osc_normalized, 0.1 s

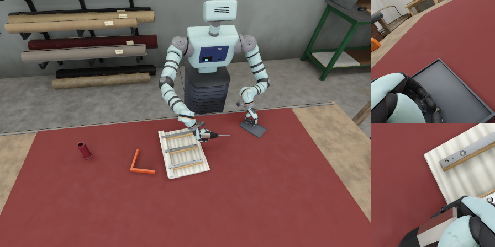R 660 -134 101, -21 87 -44, 40 -34 -85, 26, tips 12 19 105, 18 59 105, 4 57 105. L 530 173 0, 18 -21 -96, -77 -64 0, 2, tips 15 -29 90, 15 -50 91, 5 -36 62. Base. Camera 1327 -367 981, -66 10 -75, 14 99 1

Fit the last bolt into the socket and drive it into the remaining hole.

[0.000, 0.000, 0.000, 0.000, 0.000, 0.000, 0.74, 0.000, 0.000, 0.000, 0.000, 0.000, 0.000, 0.000, 0.000, 0.000, 0.000, 0.000, 0.000, 0.000, 0.000, 0.000, 0.97, 0.002, -0.009, 0.000, 0.000, 0.011, 0.002, 0.000, 0.000, 0.000, 0.000, 0.000, 0.000]
